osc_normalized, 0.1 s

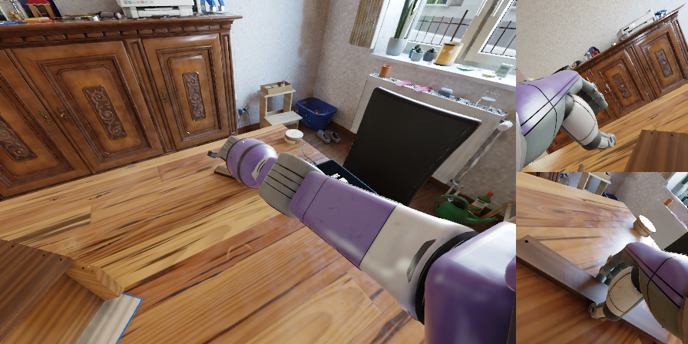R 701 -292 15, 0 0 -100, 60 -80 0, 36, tips 15 21 124, 24 73 125, 6 70 126, -10 41 66. L 539 351 303, 52 -13 -85, -85 0 -52, 43, tips 15 -18 124, 23 -76 126, 7 -76 125, -10 -40 66. Base. Head -29 41. Camera 161 -41 557, 66 -37 -66, -49 -87 0

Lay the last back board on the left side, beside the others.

[0.000, 0.000, 0.000, 0.000, 0.000, 0.000, 0.56, 0.006, 0.083, -0.018, -0.006, -0.040, -0.004, 0.000, -0.046, -0.011, 0.000, 0.000, 0.000, 0.000, 0.000, 0.000, 0.000, 0.000, 0.000, 0.09, 0.000, 0.000, 0.000, 0.000, 0.000, 0.000, 0.000, 0.000, 0.000, 0.000, 0.000, 0.000, 0.000, 0.000, 0.000, 0.000, 0.000]
